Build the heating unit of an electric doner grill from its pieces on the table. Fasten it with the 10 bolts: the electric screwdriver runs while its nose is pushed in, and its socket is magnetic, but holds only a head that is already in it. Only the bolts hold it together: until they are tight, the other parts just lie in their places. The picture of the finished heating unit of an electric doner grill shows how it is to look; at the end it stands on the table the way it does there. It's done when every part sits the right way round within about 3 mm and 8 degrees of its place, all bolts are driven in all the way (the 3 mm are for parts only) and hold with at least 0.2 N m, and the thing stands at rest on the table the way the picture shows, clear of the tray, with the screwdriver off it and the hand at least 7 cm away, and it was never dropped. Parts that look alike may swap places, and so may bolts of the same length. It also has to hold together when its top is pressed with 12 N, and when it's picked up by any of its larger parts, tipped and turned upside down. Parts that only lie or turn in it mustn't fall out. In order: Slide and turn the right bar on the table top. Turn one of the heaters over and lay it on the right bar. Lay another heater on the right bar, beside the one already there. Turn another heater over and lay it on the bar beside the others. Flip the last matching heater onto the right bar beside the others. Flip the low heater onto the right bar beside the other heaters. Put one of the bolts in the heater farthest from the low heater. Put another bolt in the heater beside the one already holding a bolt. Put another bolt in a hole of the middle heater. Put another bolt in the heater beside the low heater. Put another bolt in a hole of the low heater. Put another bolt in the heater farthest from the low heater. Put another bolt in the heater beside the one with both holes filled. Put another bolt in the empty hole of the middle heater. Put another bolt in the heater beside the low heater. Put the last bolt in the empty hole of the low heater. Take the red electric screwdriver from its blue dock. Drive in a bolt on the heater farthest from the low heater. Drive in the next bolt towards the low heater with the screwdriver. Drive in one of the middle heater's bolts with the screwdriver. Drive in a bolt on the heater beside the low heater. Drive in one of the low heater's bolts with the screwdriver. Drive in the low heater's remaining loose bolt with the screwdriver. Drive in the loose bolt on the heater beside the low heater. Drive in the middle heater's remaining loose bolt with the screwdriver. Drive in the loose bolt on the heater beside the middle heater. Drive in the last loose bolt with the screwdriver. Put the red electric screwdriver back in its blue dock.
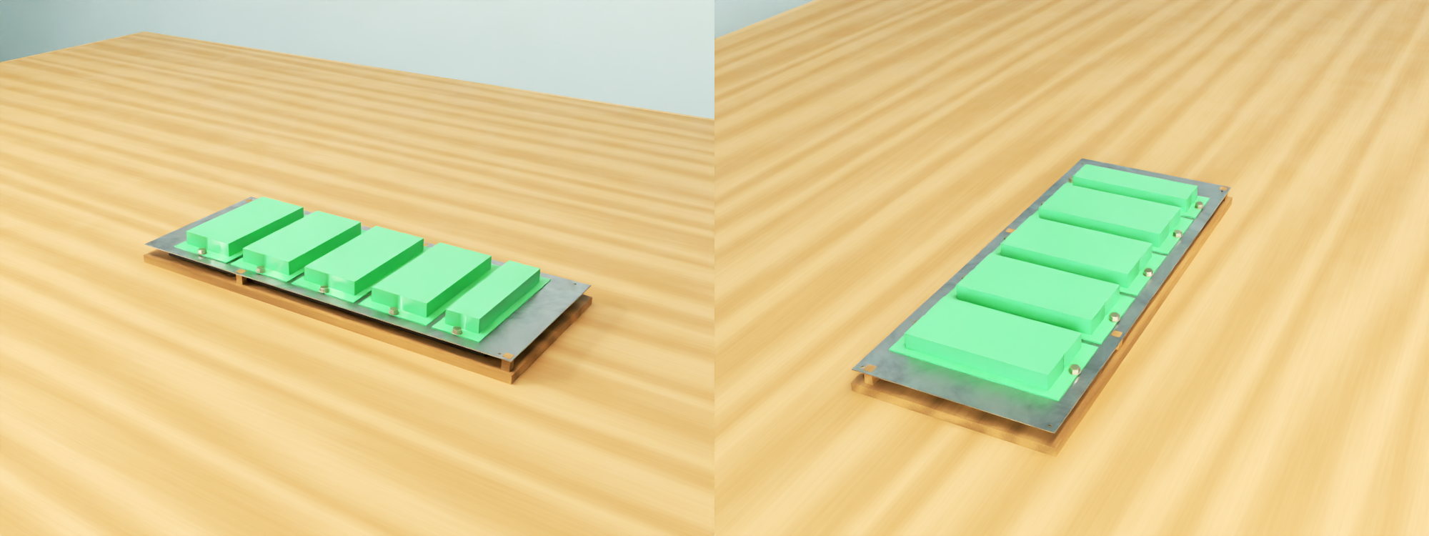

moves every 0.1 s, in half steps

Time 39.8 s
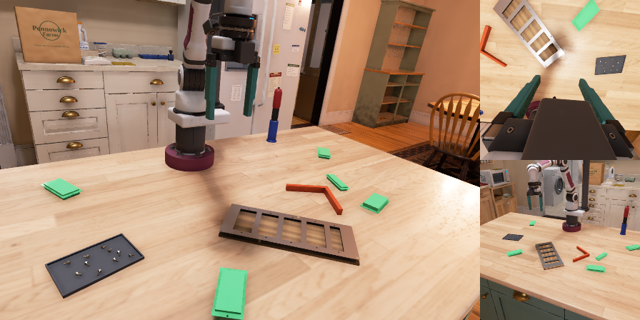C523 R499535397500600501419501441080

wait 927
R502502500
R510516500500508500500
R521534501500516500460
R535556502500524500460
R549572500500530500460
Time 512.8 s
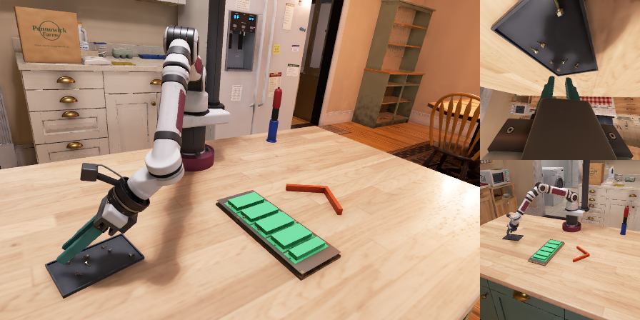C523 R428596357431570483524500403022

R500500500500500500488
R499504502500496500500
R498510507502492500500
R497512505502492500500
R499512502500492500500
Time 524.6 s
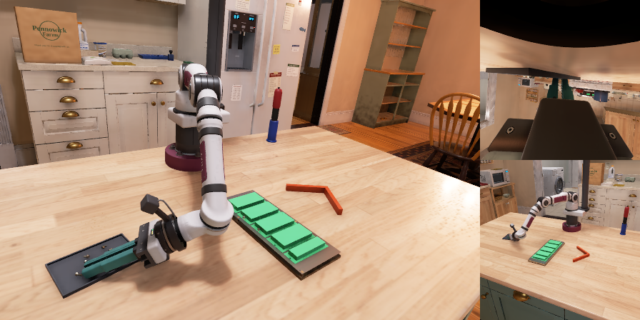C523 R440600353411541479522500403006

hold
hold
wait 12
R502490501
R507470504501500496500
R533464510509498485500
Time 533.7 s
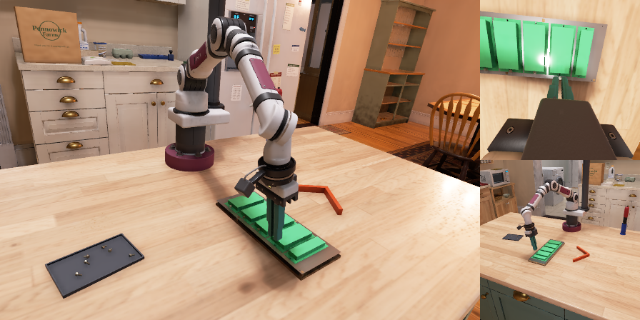C523 R528593380513599511560501420006

R499516504
R500516502
R500514500
R500512500
R500510500
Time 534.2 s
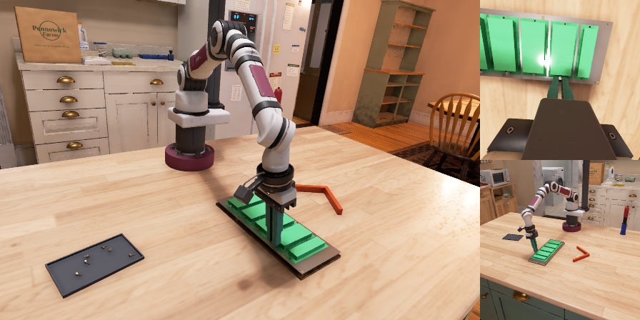C523 R528597380513599511560501420006

R500506500
R500504500
hold
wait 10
R500502500
hold
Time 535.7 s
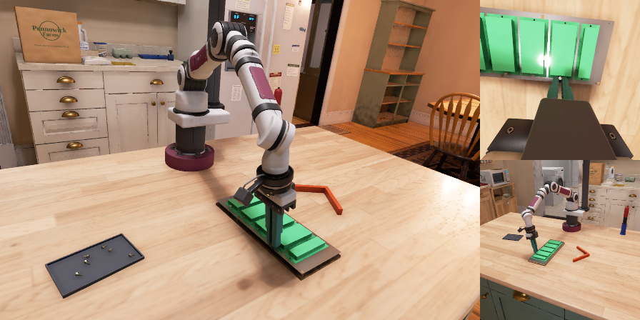C523 R528598380513599511560501420006

R500504500
R500504500
R500506500
R500504500498500499500
R500504500
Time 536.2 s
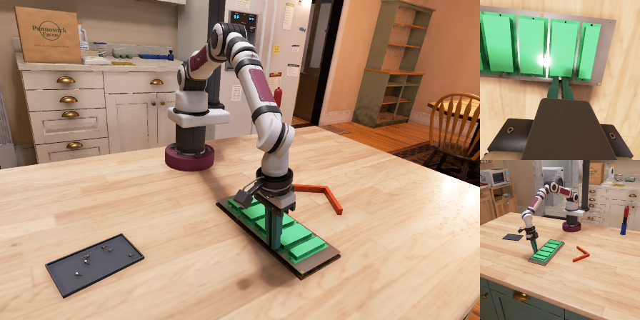C523 R528599380513599510560500420006

hold
R500502500
R500502500
R500502500500500500515
R500502500500500500505
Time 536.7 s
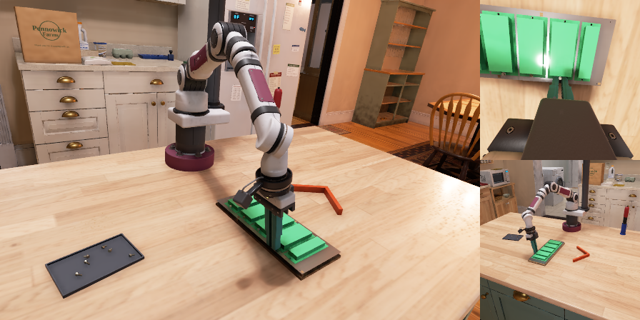C523 R528599380514599510560500420006

hold
R500500500
hold
R500500500
hold
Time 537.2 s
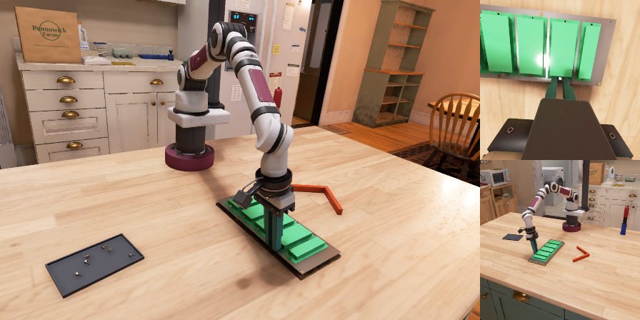C523 R528599380514599510560500420011

hold
hold
hold
hold
hold
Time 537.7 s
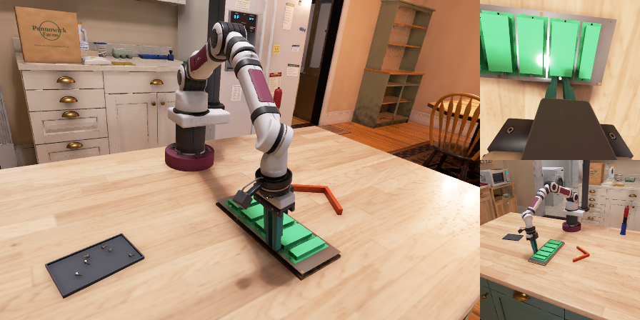C523 R528599380514599510560500420011

hold
hold
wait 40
R498488499500502500500
R493468496502508500500
R475466492508532498500
